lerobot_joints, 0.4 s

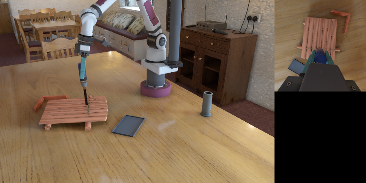R joints -11 20 104 -23 55 21, 417 52 195, 18 -8 -98, -34 -94 1, 30. Camera 664 1038 550, -43 -81 -41, -88 47 -1
{"j1.pos": -10.6, "j2.pos": 19.7, "j3.pos": 103.7, "j4.pos": -22.8, "j5.pos": 55.3, "j6.pos": 21.1, "grip.pos": 38}

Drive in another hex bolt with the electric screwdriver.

{"j1.pos": -10.6, "j2.pos": 19.6, "j3.pos": 103.7, "j4.pos": -22.9, "j5.pos": 55.4, "j6.pos": 21.1, "grip.pos": 26}
